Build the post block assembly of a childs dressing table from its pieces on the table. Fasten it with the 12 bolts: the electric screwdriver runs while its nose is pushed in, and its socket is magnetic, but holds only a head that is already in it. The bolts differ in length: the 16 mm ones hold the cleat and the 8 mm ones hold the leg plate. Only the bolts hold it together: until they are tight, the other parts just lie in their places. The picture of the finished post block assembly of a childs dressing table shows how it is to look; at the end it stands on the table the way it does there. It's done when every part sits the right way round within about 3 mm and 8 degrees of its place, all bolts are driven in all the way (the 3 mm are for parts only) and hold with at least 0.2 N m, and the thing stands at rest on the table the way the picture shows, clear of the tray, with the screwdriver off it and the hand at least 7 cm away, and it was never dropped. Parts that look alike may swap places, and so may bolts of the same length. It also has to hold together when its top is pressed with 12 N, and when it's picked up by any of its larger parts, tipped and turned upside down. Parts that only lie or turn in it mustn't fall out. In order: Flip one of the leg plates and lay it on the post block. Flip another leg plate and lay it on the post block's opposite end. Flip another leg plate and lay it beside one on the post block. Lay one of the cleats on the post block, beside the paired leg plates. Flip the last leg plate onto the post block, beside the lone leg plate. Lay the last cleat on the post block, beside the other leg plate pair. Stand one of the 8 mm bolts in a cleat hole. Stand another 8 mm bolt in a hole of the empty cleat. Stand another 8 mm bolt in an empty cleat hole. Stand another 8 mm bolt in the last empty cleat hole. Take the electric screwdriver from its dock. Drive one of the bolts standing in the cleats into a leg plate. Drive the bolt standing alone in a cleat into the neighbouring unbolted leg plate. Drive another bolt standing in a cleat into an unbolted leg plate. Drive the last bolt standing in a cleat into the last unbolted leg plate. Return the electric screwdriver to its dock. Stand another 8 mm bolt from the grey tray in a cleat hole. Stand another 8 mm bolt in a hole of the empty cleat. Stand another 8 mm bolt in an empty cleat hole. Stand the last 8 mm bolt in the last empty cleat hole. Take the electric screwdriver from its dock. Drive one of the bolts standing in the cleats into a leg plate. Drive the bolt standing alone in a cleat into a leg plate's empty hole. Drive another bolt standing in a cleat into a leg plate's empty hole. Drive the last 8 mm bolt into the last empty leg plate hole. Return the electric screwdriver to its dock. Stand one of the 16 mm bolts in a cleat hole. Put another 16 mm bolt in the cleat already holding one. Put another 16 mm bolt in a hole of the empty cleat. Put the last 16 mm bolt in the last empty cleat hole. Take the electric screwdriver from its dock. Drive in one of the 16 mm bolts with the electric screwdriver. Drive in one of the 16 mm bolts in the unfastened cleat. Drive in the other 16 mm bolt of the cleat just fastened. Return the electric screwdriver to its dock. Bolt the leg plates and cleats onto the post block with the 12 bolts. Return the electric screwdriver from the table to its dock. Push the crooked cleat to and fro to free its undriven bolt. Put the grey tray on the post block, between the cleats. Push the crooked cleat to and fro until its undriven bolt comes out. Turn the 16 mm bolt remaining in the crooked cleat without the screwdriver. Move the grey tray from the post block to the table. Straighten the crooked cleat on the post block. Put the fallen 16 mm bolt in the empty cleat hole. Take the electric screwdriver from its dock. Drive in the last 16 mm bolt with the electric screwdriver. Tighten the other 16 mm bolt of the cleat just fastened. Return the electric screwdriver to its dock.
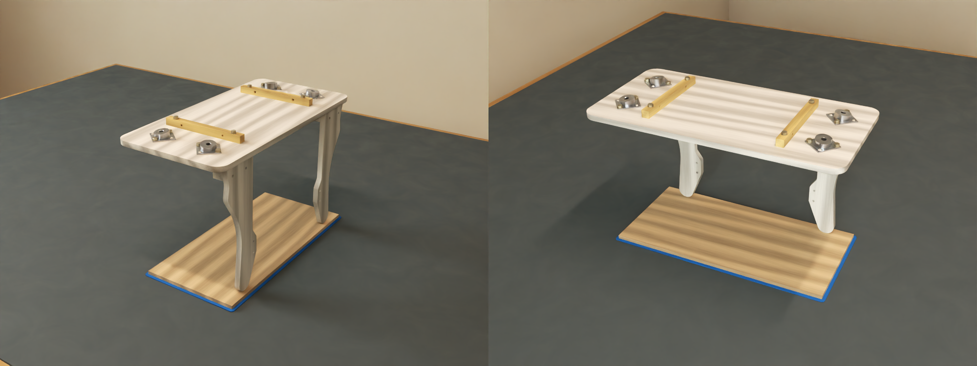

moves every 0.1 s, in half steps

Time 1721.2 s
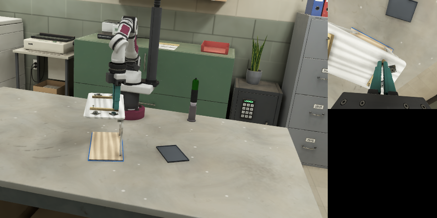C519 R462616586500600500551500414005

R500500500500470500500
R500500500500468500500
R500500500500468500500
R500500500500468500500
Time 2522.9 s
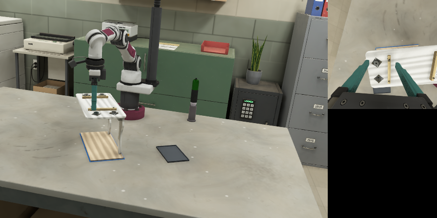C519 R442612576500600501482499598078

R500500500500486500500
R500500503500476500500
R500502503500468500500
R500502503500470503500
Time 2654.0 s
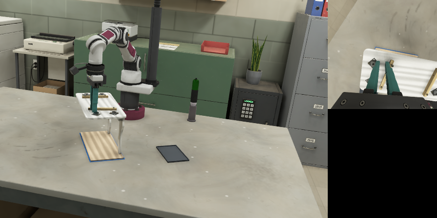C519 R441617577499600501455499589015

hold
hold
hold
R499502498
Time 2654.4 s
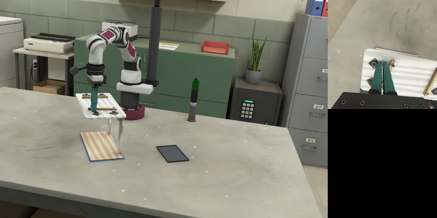C519 R442617577499600501456499590003

hold
hold
hold
hold
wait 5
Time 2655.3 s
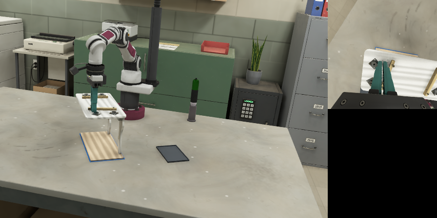C519 R441617577499600500456499590003

R500500500
R500492500
R500484500
R502476499500502500500
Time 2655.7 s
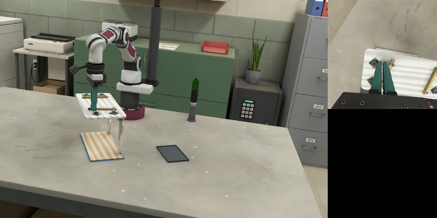C519 R441616577499600501456499590003

R504476495500504500500
R505484494500506500500
R502494493500508500500
hold
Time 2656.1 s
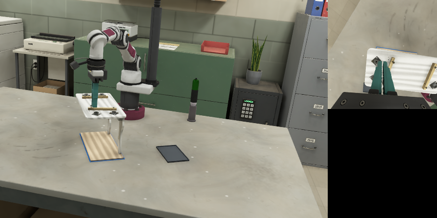C519 R442612576499600500460499592003

R500500497
hold
hold
R500500500
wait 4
R500500500500500500540
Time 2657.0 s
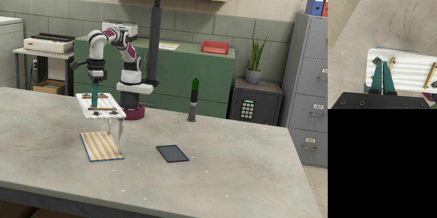C519 R442612575499600501460499592003

R500500500500500500540
R500500500500500500540
R500500500500500500540
R500500500500500500540
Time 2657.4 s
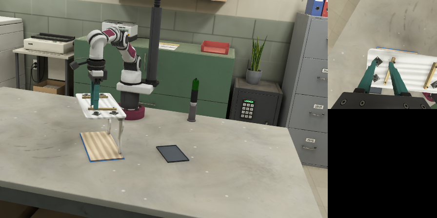C519 R442612575499600501460499592043

R500500500500500500536
hold
hold
hold
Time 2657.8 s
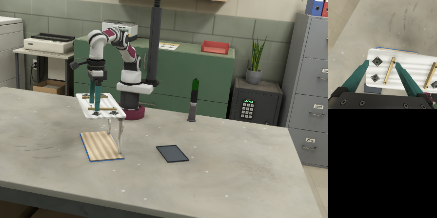C519 R442612575499600501460499592078

hold
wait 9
R500504500
R500510500
R500518500
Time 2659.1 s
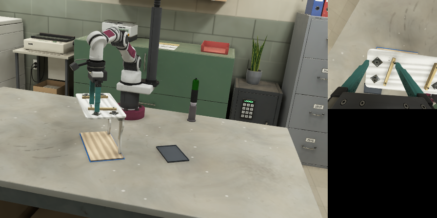C519 R442613575499600501460499592079

R500522500
R502524499
R502528499
R502530499
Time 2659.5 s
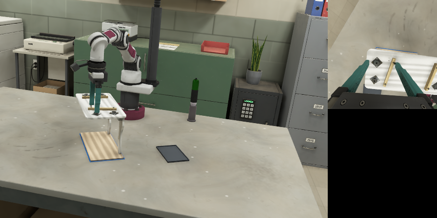C519 R442614576497600501460498592078

R500532497
hold
hold
R500530497
hold
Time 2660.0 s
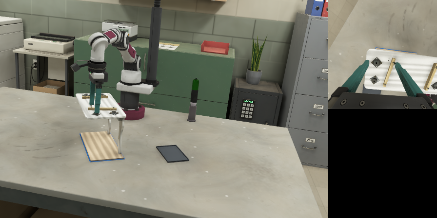C519 R442614576496600502460497592077

hold
hold
hold
hold
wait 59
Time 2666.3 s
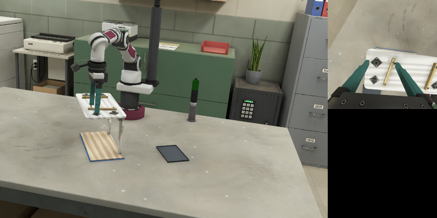C519 R442614576496600502460497592078

hold
hold
hold
hold
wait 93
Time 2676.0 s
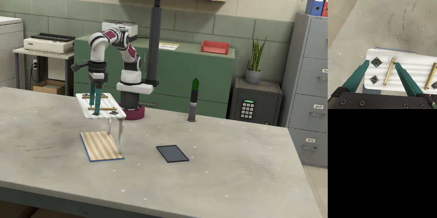C519 R442614576496600502460496592078

R499526496
R499520496
R499512496
R499502496
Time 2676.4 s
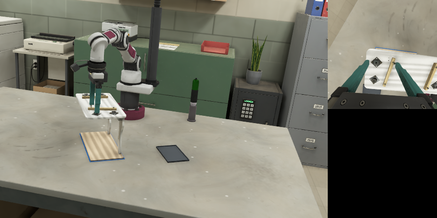C519 R442614576497600502460497592078

R499494496
R499486496
R499484496
R500488497
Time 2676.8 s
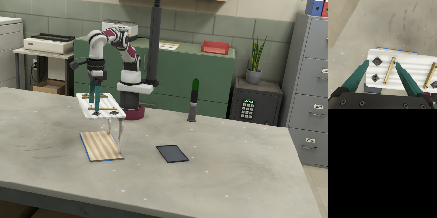C519 R442612575499600501460499592079

hold
R500498500
hold
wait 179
R504500502
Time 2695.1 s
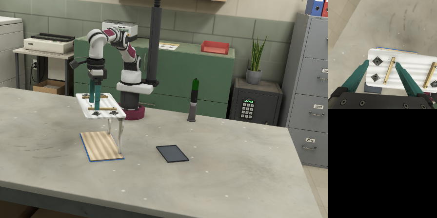C519 R442611575499600501460499592079

R511500504500498500500
R522500509
R532500513500496500500
R539498516500496500500
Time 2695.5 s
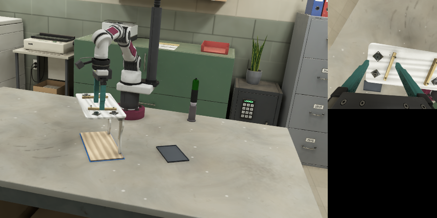C519 R447611578499600500458499591079

R540498517500496500500
R542498519502496499500
R542500519502496499500
R539502516500496500500
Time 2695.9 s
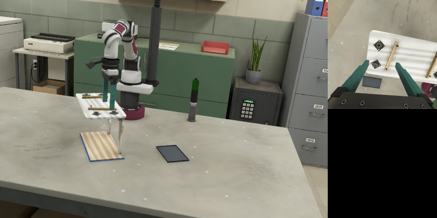C519 R456611581499600500456499590079

R535504514500496500500
R524508509
R516514505502498499500
R508512504
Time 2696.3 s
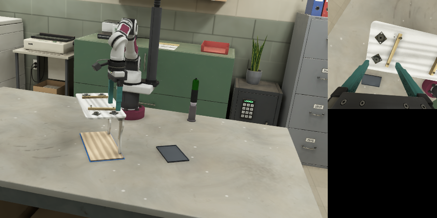C519 R460613583498600500454499589079

R502510503
hold
hold
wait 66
R497500500
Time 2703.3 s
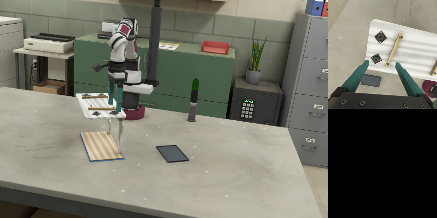C519 R461614583499600501454499589079

R493500498500504500500
R485502496500510500500
R475502493500514500500
R472502493500514500500
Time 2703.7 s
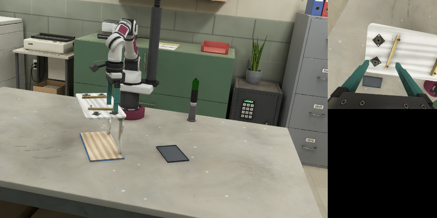C519 R458614583499600501459499591079

R479502495500512500500
R485500496500508500500
hold
hold
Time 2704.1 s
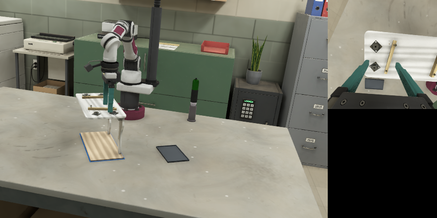C519 R454614582499600501465499594079

hold
hold
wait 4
R500500500500500500483
hold
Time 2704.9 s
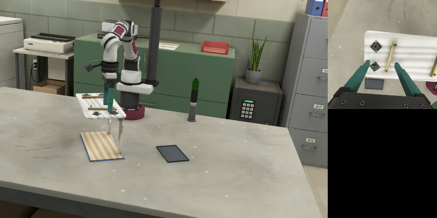C519 R454615582499600501465499594066

hold
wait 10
R500502500
R500506500
R500510500
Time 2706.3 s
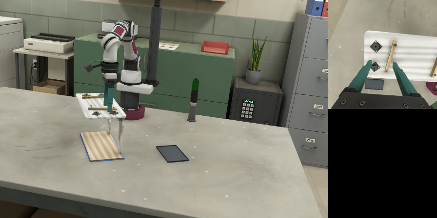C519 R454615582499600501465499594062

R500512500
R503512500
R502510499
R500506500
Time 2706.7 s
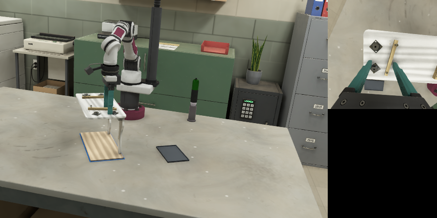C519 R455617582499600501465499594062

hold
hold
R500500500
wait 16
R500500500500500500497
hold
hold
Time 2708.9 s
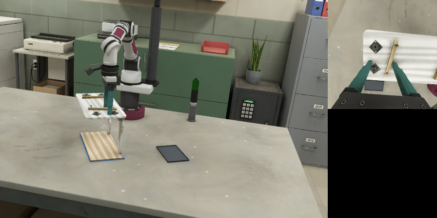C519 R454618582499600501465499594059

R500500500500500500497
R500500500500500500497
hold
R500500500500500500497
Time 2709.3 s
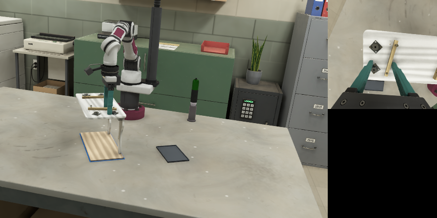C519 R454618582499600501465499594056

hold
R500500500500500500497
hold
R500500500498500501497
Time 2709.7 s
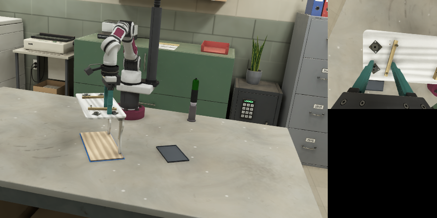C519 R454618582499600501465499594051

hold
R502500499500500500497
R502500499500500500497
hold
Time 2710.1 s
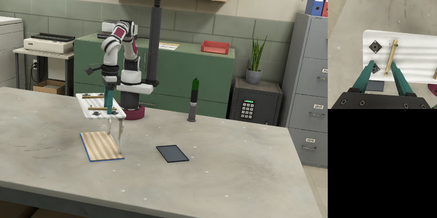C519 R454618582498600501465499594050

R500500500499498498497
hold
R500500500500500500497
R500502497500500500497
R500502497500498500497
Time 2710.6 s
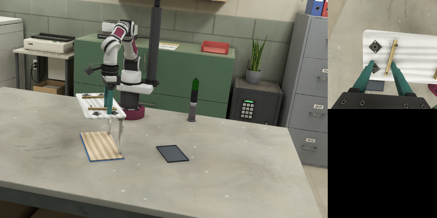C519 R454618582499600500466499594050

R499502498500498500497
hold
hold
hold
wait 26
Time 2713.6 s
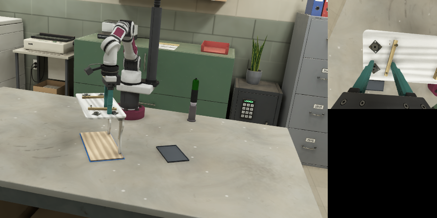C519 R454618582499600501465499594050

hold
hold
hold
hold
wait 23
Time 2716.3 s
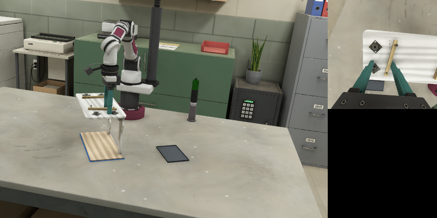C519 R454618582499600501465499594050

R499502498500500500495
hold
hold
hold
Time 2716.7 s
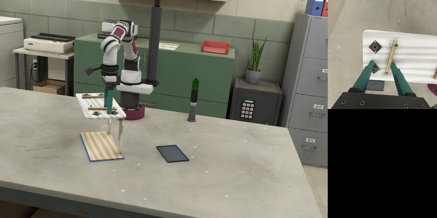C519 R454618582499600501466499594050

hold
hold
hold
hold
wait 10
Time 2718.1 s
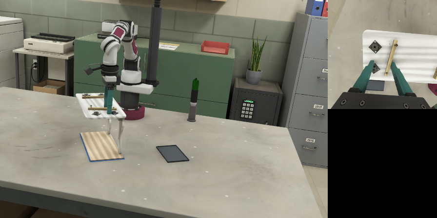C519 R454618582499600501466499594050

hold
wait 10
R502502499500498500504
hold
hold
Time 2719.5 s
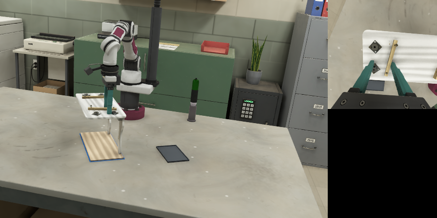C519 R454618582499600501466499594049

hold
R500502500
R500502500500498500504
hold
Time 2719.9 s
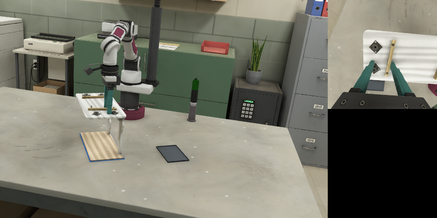C519 R454618582499600500465499594047

R500502500501498502504
hold
R500502503500500500504
hold
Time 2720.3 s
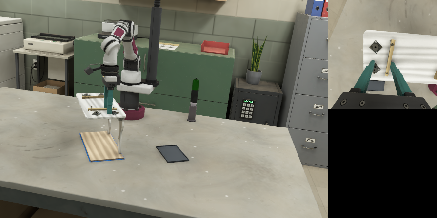C519 R454618582499600500466500594047

hold
hold
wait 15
R498502501501498502492
hold
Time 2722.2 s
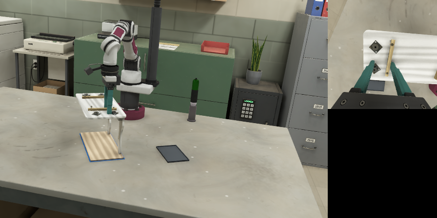C519 R454618582500600500466500594046

hold
hold
hold
hold
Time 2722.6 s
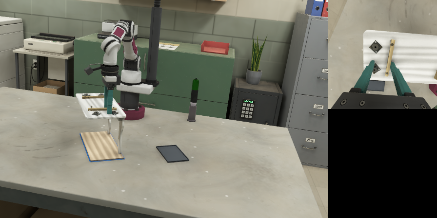C519 R454618582499600500466500594046

hold
hold
hold
hold
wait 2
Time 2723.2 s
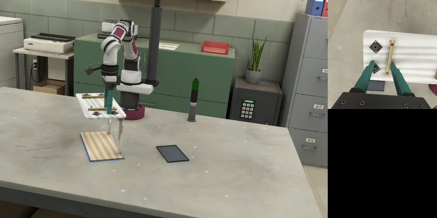C519 R454618582499600500466500594046

hold
hold
hold
hold
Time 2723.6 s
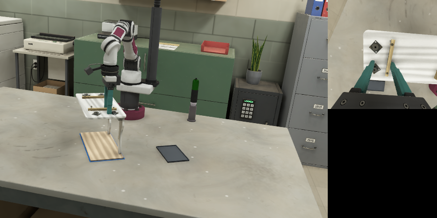C519 R454618582499600500466500594046

hold
hold
hold
hold
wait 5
